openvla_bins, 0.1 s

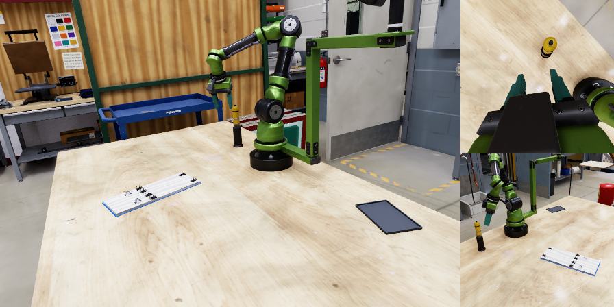R -29 -214 1395, 15 76 64, 97 0 -23, 52. Camera 473, -8 -94 -33

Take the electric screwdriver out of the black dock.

137 123 132 131 127 127 142
